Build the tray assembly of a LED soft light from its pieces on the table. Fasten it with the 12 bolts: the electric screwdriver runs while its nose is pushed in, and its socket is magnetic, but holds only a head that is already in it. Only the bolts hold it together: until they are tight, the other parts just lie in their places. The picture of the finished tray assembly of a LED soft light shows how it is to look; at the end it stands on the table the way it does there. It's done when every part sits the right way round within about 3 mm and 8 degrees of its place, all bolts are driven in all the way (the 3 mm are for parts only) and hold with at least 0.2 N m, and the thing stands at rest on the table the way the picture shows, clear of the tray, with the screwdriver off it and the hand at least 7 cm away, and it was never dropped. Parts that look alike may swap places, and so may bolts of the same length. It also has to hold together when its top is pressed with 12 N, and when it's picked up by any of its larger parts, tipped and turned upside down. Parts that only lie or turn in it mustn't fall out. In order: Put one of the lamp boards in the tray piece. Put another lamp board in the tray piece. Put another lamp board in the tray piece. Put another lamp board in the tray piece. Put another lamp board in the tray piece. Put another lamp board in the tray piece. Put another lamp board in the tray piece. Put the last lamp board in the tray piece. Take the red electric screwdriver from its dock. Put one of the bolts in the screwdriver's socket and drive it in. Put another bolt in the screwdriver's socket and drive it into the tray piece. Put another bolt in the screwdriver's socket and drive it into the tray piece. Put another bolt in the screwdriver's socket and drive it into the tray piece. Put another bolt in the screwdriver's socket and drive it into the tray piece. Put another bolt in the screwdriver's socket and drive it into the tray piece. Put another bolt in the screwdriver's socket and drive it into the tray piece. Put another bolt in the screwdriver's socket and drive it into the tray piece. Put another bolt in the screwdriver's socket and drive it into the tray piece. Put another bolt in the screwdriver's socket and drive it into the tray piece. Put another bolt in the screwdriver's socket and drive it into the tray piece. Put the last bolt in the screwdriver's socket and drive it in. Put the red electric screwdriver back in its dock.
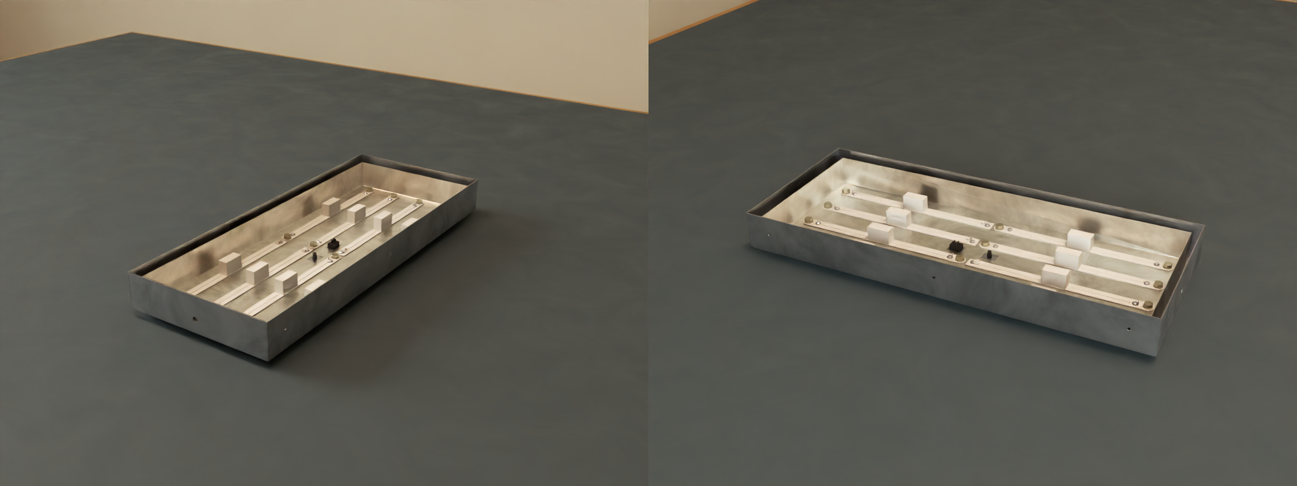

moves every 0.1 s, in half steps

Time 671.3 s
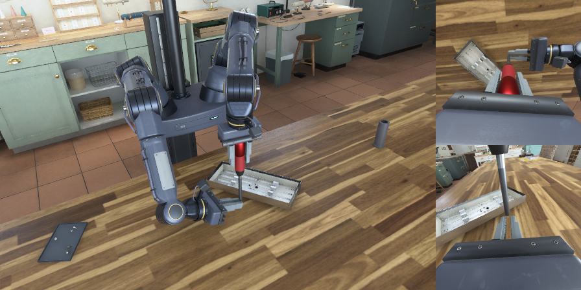C532 R508671437583532545548500412010e442592456 L508633437497600505405499468035e515555511

L483478541
R498498504497498501500 L471496572
R488498502494490504500 L462508593
R476498497490482509500 L461512601
R456500491484468517500 L460514603
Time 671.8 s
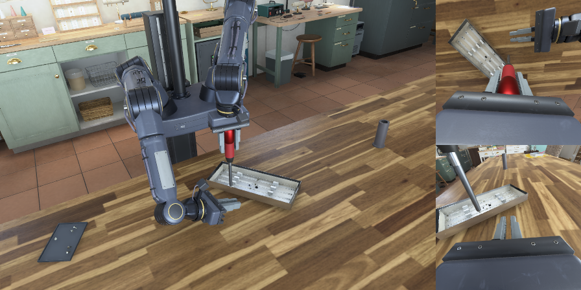C532 R505671436579536550554498416010e443592456 L501632456498600504405499468035e514540522

R439498486477452525500 L460514605
R421496481470442527500 L462512603
R409496478465436529500 L466512599
R402496475460432525500 L474518576
R402496475457430521500 L482528549
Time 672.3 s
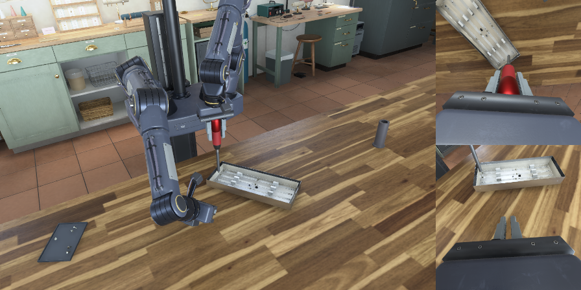C532 R483671430534568565590496456010e447593458 L491637481498600504405499469035e512529535

R405498474455432516500e536452519 L491536522
R407496473453430509500 L496538509
R409494474452430502500 L498526504
R410496476451432498500 L498512504
R410498476454432492500 L498504504
